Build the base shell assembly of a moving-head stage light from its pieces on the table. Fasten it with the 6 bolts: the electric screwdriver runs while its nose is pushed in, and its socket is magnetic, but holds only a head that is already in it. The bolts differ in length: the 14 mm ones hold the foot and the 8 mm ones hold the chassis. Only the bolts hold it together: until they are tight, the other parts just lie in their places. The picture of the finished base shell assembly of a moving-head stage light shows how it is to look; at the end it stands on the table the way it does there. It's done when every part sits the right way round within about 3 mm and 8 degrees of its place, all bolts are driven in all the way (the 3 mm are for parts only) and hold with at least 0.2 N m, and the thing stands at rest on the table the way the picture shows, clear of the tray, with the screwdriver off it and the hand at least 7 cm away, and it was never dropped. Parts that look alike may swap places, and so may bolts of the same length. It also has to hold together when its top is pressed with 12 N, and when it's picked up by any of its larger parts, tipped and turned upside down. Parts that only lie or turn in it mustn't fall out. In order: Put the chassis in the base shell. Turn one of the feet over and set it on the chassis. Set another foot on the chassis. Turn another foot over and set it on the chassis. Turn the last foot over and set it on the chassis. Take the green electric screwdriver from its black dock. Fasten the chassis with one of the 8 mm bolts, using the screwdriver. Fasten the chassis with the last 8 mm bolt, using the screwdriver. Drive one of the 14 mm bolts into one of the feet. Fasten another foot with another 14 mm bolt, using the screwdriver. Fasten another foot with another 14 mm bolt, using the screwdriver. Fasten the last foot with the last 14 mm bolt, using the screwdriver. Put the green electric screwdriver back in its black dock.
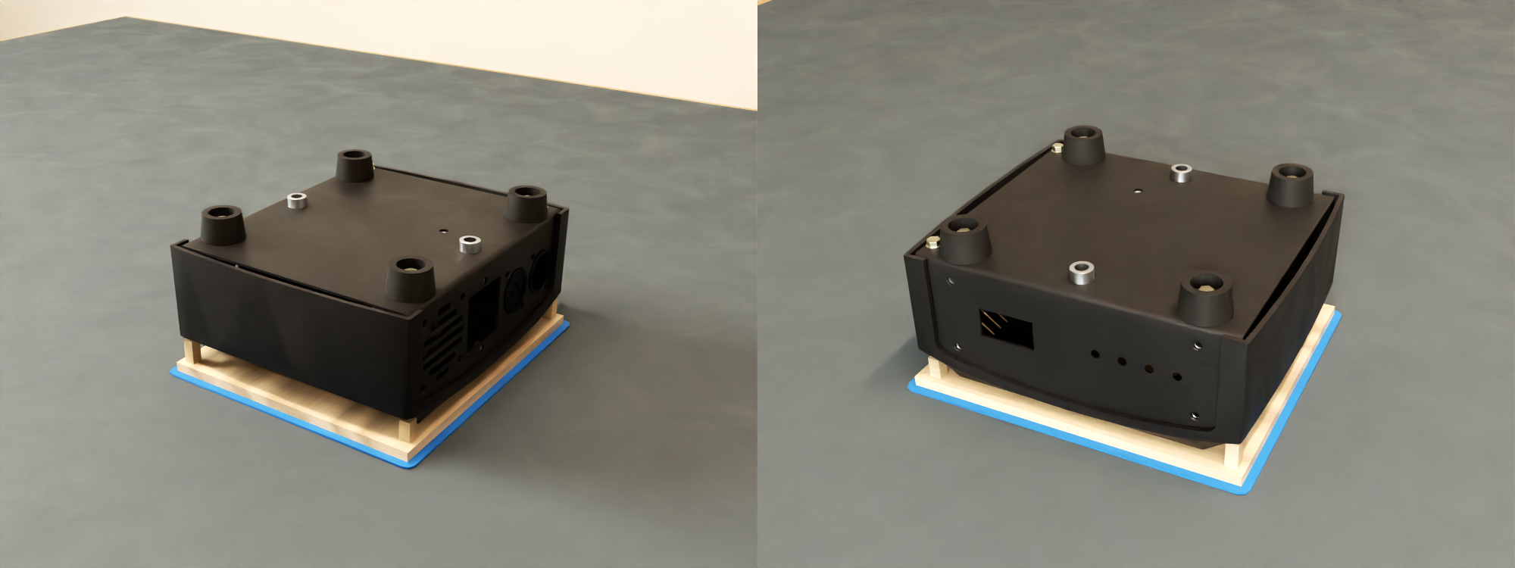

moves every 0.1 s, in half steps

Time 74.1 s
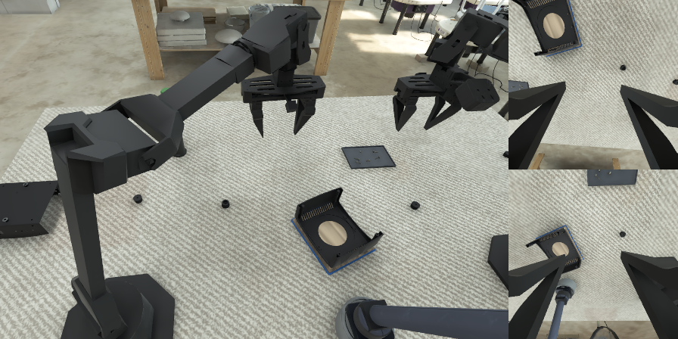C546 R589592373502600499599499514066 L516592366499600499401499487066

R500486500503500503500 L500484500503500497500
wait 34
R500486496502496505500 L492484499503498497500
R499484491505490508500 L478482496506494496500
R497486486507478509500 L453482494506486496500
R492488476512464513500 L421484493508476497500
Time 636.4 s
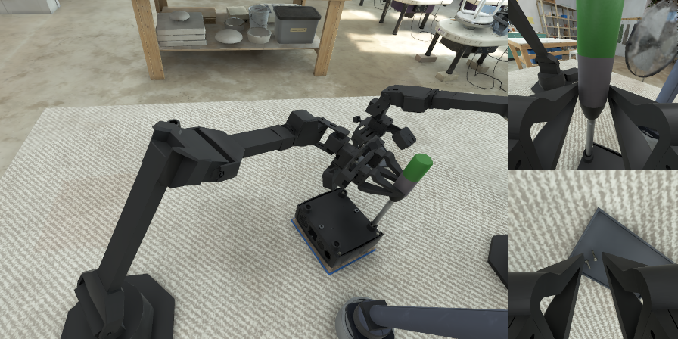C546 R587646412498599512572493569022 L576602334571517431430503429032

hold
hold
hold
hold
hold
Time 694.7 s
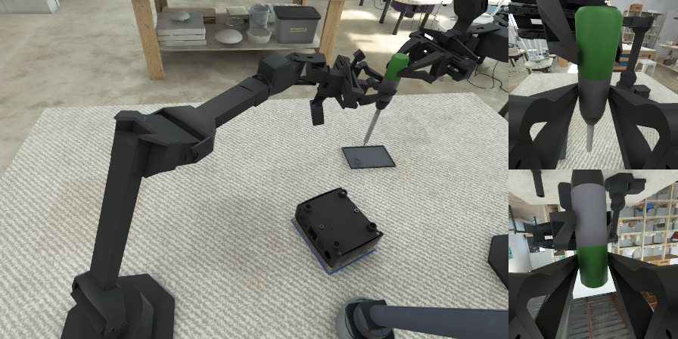C546 R568565379408525470530499405032 L576575381598518494493504400032

hold
hold
R499480497
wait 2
R501480496
R512478496
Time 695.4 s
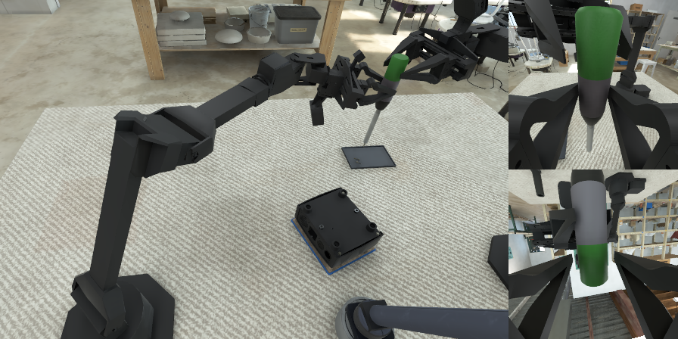C546 R568565379408524470530499405050 L576575380598519494493504400032

R523474496505500504505
R540472503
R555468508
R565466510505500504500
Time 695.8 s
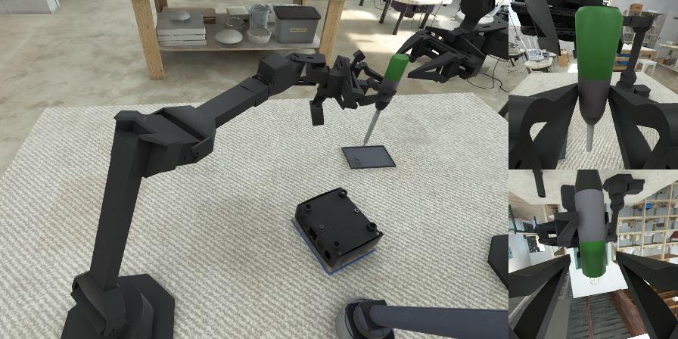C546 R573564381408524470530499405055 L576575380598519494493504400032

R565468510
R554470506
R539472500
R524474494
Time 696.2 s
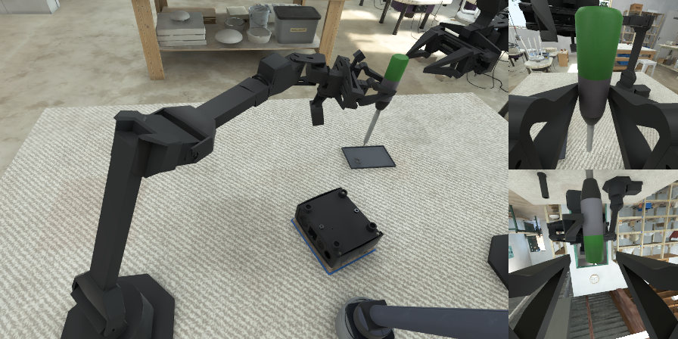C546 R580563384408524470530498405055 L576575380598519494493504400032

hold
hold
hold
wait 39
R507482494506498502503 L495452485
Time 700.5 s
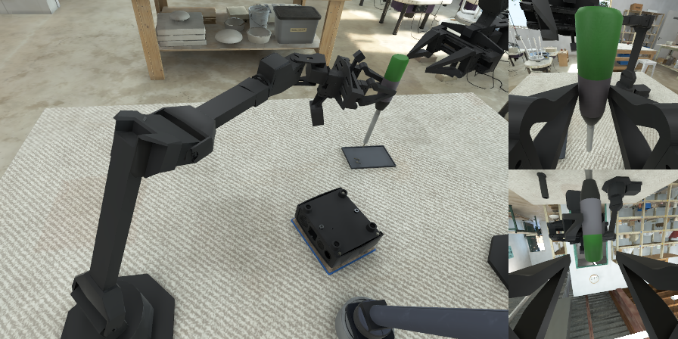C546 R581563383408524470530498405055 L576575380598519494493504400032

R506494502508494501500 L494446476507504492500
R504512512515486499493 L491444462507510492500
R504536523525474497500 L492448443507520492500
R505558530535464492492 L492454422505528491500
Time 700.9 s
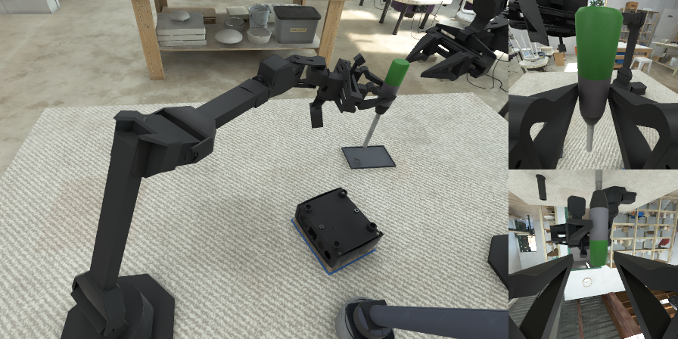C546 R581568385411529464539505408045 L576577377597520489488504401032

R509574531545454490500 L493458403505536491500
R511584532553448486494 L495470391504540491500
R510590534555444485500 L498490390500544494500
R510592534555442485495 L502506391500546496500
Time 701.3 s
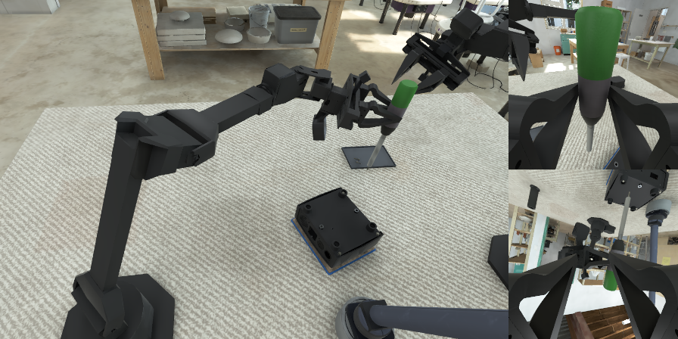C546 R583581390424545452561523424038 L576581365594520471470504405032

R508592533555440485500 L499508392499546497500
R507592533558440484495 L500514395499544497500
R506592534558442484500 L500512395499544497500
R505590536560442485496 L501506399501542496500
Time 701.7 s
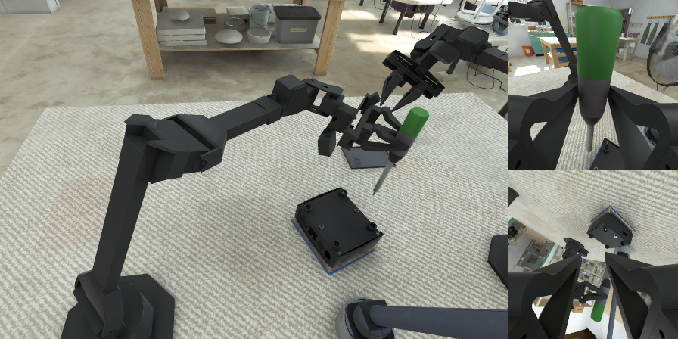C546 R584600396450569448586535463024 L576586347582520446445503417032

R504590538560444485500 L500510408501538496500
R504590538560444485500 L497516424499532497500
R506592539558444484500 L498516445499522497500
R507594537558444484500 L498514467499514497500
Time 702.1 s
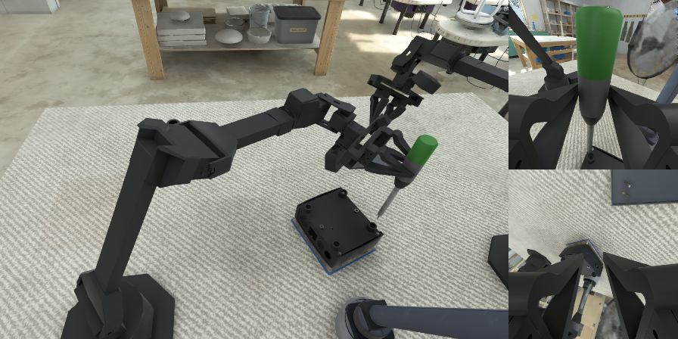C546 R586617402472587460595532504024 L576591335572521433432502427032

R505592536558442484500 L499506485
R505590536560442485503 L498500493
R501578537562442485500
R498564538563444488497
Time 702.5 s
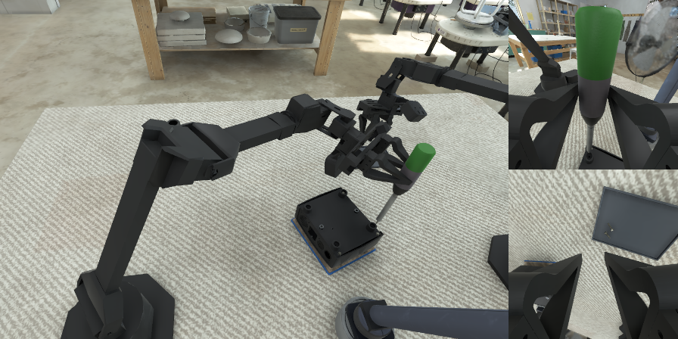C546 R587631407488597481590519539027 L576593334571521432430502428032

R497556535559448491500
R495548530552452492500
R495536524541464494500
R495522517529474496500
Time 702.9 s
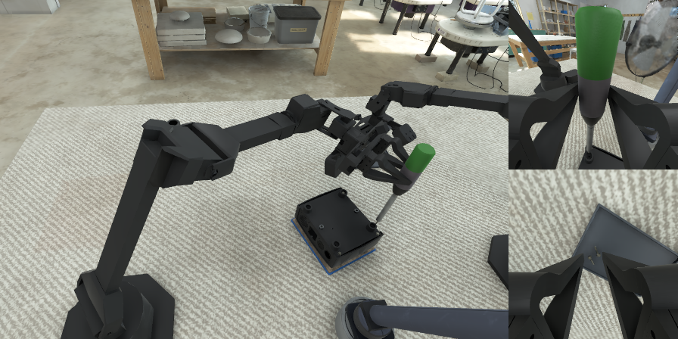C546 R587646412498600507575497566022 L576593334570521432430502428032

R496504511
R497492507
hold
hold
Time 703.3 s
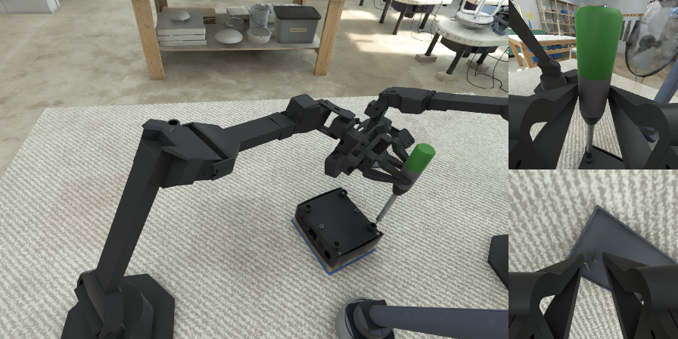C546 R587648412499599511572493569022 L576593334570521432430502428032

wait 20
L498482499
L497484501
L495490502
L493494502
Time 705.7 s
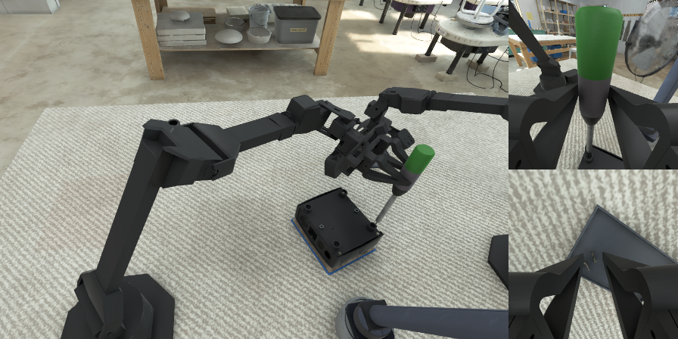C546 R587648412499599511572493569022 L576594334570521432430502429032

L491498501
L491498501498500495500
L493494502
hold
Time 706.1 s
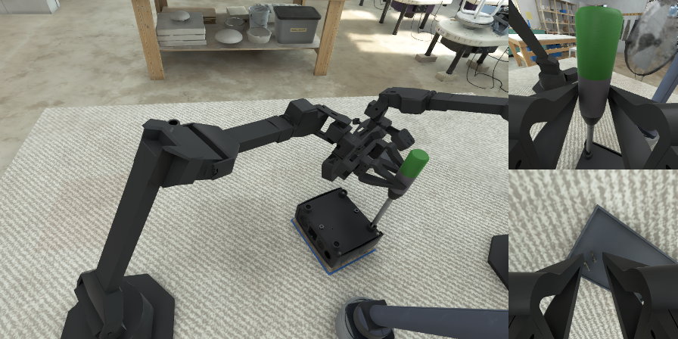C546 R587648412499599511572493569022 L575597334570521432430502429032

L501482503
L506474502500498494500
L506472502
L504470506
